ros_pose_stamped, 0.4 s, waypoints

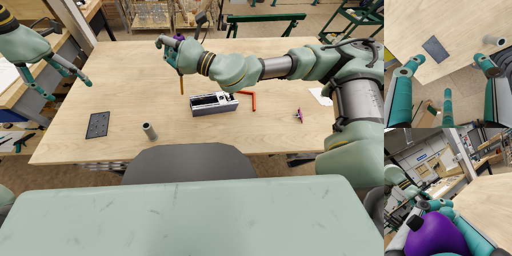R 498 79 351, 54 84 4, 41 -22 -89, 12, tips 0 3 136, -13 -8 58, 20 -14 87. L 434 381 278, 2 -1 -100, 2 -100 1, 106, tips 0 65 151, 51 -30 152, -51 -30 152. Base. Camera 91 -3 561, 49 -2 -87, -5 -100 0
right_pose: {position: {x: 0.4978, y: 0.0795, z: 0.3506}, orientation: {x: -0.691, y: 0.031, z: -0.363, w: 0.624}}
right_gripper: {position: 0.0124}
right_thumb: {thumb_x: 0.0000, thumb_y: 0.0033, thumb_z: 0.1361}
right_index: {index_x: -0.0129, index_y: -0.0078, index_z: 0.0580}
right_middle: {middle_x: 0.0200, middle_y: -0.0137, middle_z: 0.0865}
left_pose: {position: {x: 0.4339, y: 0.3809, z: 0.2783}, orientation: {x: 1.000, y: 0.010, z: 0.009, w: 0.003}}
left_gripper: {position: 0.1064}
left_thumb: {thumb_x: 0.0000, thumb_y: 0.0650, thumb_z: 0.1512}
left_index: {index_x: 0.0513, index_y: -0.0295, index_z: 0.1520}
left_middle: {middle_x: -0.0514, middle_y: -0.0298, middle_z: 0.1520}
base: {forward: 0.0000, left: 0.0000, turn_left: 0.000}

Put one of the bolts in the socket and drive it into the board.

right_pose: {position: {x: 0.5729, y: 0.1226, z: 0.3700}, orientation: {x: -0.684, y: 0.095, z: -0.425, w: 0.586}}
right_gripper: {position: 0.0001}
right_thumb: {thumb_x: 0.0000, thumb_y: 0.0063, thumb_z: 0.1341}
right_index: {index_x: 0.0146, index_y: 0.0112, index_z: 0.0195}
right_middle: {middle_x: -0.0210, middle_y: 0.0005, middle_z: 0.0217}
left_pose: {position: {x: 0.4494, y: 0.4143, z: 0.1851}, orientation: {x: 0.998, y: 0.044, z: 0.041, w: 0.017}}
left_gripper: {position: 0.0897}
left_thumb: {thumb_x: 0.0000, thumb_y: 0.0611, thumb_z: 0.1472}
left_index: {index_x: 0.0496, index_y: -0.0281, index_z: 0.1470}
left_middle: {middle_x: -0.0496, middle_y: -0.0283, middle_z: 0.1470}
base: {forward: 0.0001, left: -0.0002, turn_left: 0.000}
